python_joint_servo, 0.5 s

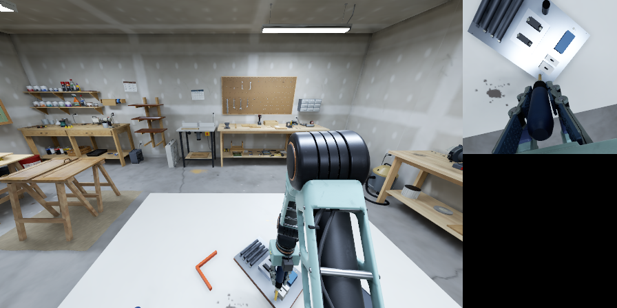R joints -1 28 -10 129 12 24 -19, 395 -54 164, 0 0 -100, 0 -100 0, 29. Torso joints 436. Base. Camera 13 135 850, 93 0 -37, 0 -100 0
arm.servo_j([-0.016, 0.496, -0.181, 2.248, 0.211, 0.413, -0.337])
arm.gripper.move(0.029)
torso.move(0.436)
base.move(0.000, 0.000, 0.000)

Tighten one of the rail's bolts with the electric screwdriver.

arm.servo_j([-0.004, 0.518, -0.170, 2.246, 0.219, 0.393, -0.346])
arm.gripper.move(0.015)
